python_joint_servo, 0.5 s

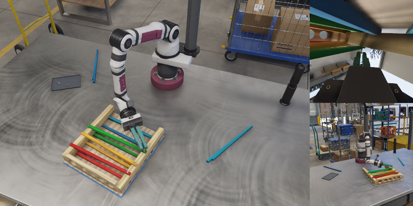R joints 18 64 113 87 97 -28, 479 71 845, 70 70 -13, -71 70 0, 6. Camera 1027 354 1741, -63 -26 -73, -36 93 -2
arm.servo_j([0.315, 1.114, 1.981, 1.523, 1.699, -0.481])
arm.gripper.move(0.006)

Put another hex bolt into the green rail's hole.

arm.servo_j([0.317, 1.128, 1.973, 1.521, 1.702, -0.488])
arm.gripper.move(0.000)
